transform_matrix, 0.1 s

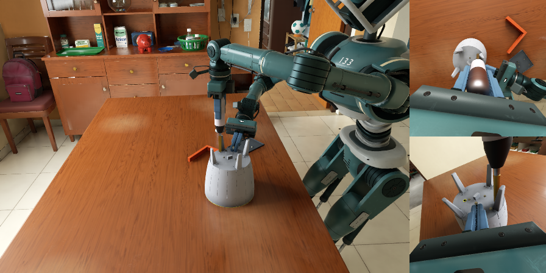R 472 73 155, 36 84 -40, 92 -39 1, 2. L 523 79 297, -1 0 -100, -38 -93 1, 36. Base. Camera 595 1004 716, -2 -88 -48, -100 3 -3
right matrix: 0.151 0.919 0.364 0.472 0.375 -0.394 0.839 0.073 0.914 0.010 -0.405 0.155; gripper: 0.002
left matrix: 0.925 -0.379 -0.006 0.523 -0.379 -0.925 -0.003 0.079 -0.005 0.005 -1.000 0.297; gripper: 0.036
base: 0.000 0.000 0.000

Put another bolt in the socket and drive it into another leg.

right matrix: 0.158 0.919 0.362 0.472 0.384 -0.394 0.835 0.072 0.910 0.007 -0.415 0.152; gripper: 0.000
left matrix: 0.926 -0.378 -0.005 0.523 -0.378 -0.926 -0.003 0.079 -0.003 0.005 -1.000 0.297; gripper: 0.000
